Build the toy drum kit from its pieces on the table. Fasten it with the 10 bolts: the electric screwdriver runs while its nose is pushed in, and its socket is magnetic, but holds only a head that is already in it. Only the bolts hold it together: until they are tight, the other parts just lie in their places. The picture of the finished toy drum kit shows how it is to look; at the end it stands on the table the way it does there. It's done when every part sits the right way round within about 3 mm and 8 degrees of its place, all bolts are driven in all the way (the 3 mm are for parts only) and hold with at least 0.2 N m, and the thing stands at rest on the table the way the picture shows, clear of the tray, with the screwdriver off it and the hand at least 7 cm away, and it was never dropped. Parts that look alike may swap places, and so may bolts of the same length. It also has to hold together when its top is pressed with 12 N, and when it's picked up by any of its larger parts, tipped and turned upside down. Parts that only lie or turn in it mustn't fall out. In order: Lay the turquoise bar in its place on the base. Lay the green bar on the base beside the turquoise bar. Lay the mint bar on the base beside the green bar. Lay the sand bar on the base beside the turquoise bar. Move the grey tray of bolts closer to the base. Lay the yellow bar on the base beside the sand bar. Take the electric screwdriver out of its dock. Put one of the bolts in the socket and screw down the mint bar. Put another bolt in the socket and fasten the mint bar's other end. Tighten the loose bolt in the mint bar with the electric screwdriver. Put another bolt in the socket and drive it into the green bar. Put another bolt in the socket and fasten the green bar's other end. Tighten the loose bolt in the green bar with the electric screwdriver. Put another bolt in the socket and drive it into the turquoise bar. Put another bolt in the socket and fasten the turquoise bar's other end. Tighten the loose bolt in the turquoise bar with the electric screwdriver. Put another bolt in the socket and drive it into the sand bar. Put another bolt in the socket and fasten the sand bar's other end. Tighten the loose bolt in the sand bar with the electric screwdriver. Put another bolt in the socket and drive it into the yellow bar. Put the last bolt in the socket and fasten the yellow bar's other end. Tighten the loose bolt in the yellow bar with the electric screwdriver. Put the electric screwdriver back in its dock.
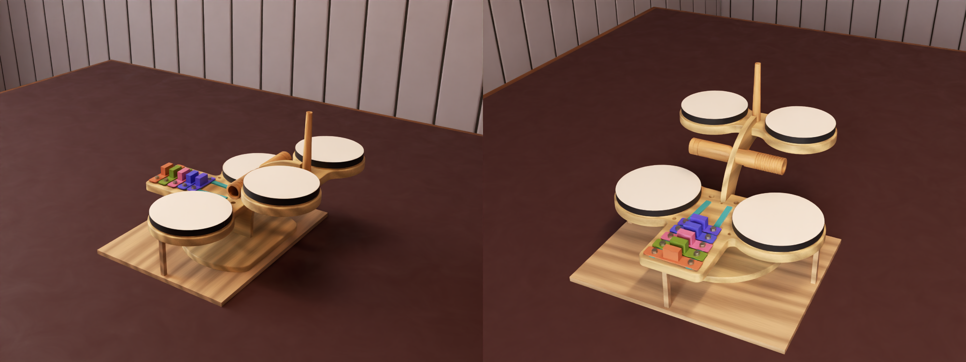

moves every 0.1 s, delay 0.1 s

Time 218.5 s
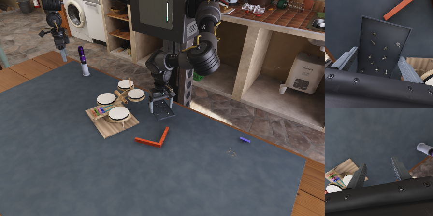C538 R363643543500600500468500595060e354553600 L500685482499600500409499458096e539592443

R514498464500493500500 L527498498500493500500 B500500557
R517498465500493500500 L527498499500493500500 B500500561
R513499478 L519498502e514498500 B500500558
R503500496 L505497503 B500500547
R491500514499502500500 L490496502500502500500 B500500530
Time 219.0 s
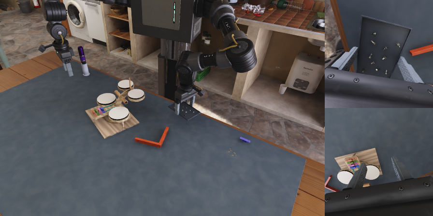C538 R384643499500600500441499581060e360552552 L533686484499600500426499433096e580592454

R481501527499505500500 L477495498500505500500
R477501532500507499500 L472496496500507500500
R480501529500506499500 L475496496500506500500
R489500519500504500500 L486497498500504500500
R497499509 L495497499
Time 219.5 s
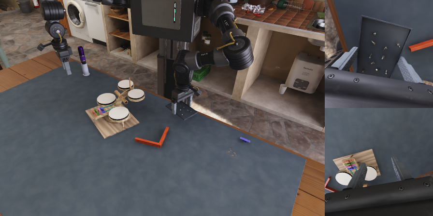C538 R377644509500600500446501584060e355554562 L524685483500600500422500438096e573592454

hold
R500499501 L500497499
L499497500
hold
hold
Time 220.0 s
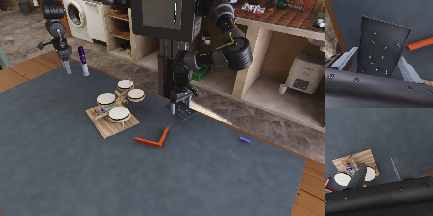C538 R377643510500600500447500585060e354554562 L524685482499600500421500438096e573592454

hold
hold
hold
L500498500
L500505501
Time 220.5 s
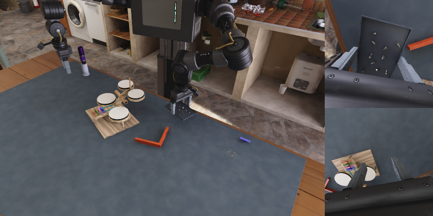C538 R377643510500600500447500585060e354554562 L525685482499600500421500438096e573592454

L501514501
L502524502
L502528501
L502525501
L501518501
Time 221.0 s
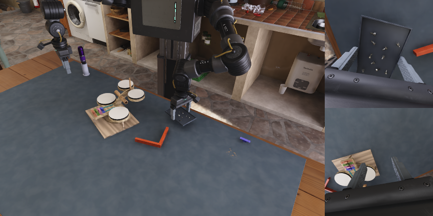C538 R377643510500600500447500585060e354554562 L525698483499600500421500438096e574601457

L501512500
L501509501
L501509501
L500508500
L500505500
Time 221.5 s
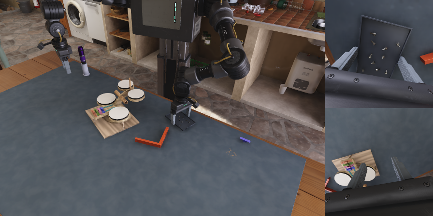C538 R377643510500600500447500585060e354554562 L525704483499600500421500438096e575606459

hold
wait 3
L500501501500499500500
hold
hold
hold
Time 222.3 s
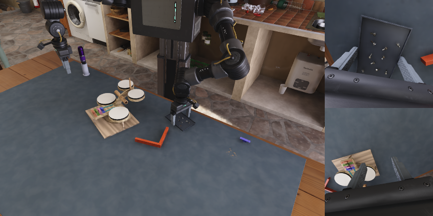C538 R377643510500600500447500585060e354554562 L525704483500600500422500438096e574606459

hold
hold
hold
hold
hold
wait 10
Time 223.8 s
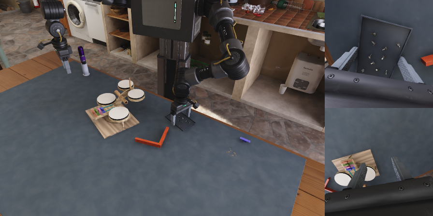C538 R377643510500600500447500585060e354554562 L525704483500600500422500437096e574606459

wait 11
L499503500500501500514
hold
hold
hold
L502502501
